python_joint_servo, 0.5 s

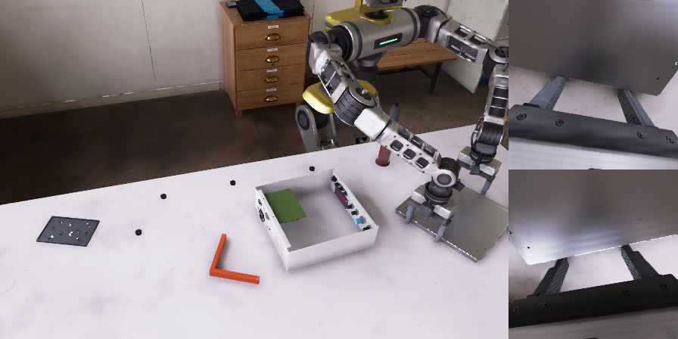R joints 86 22 -114 56 -82 68 -69, 569 -203 776, 1 -5 -100, 98 22 0, 84. L joints 84 12 -109 67 -88 73 -21, 508 65 774, -2 6 -100, -98 -22 1, 84. Torso joints 367. Base. Camera 1049 -1041 1710, -66 38 -65, 50 87 0
right.servo_j([1.506, 0.388, -1.996, 0.984, -1.424, 1.181, -1.205])
right.gripper.move(0.084)
left.servo_j([1.466, 0.208, -1.899, 1.167, -1.544, 1.268, -0.373])
left.gripper.move(0.084)
torso.move(0.367)
base.move(0.000, 0.000, 0.000)

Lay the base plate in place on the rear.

right.servo_j([1.610, 0.427, -2.093, 1.302, -1.406, 1.112, -0.708])
left.servo_j([1.481, 0.277, -1.881, 1.175, -1.538, 1.253, -0.688])
torso.move(0.360)
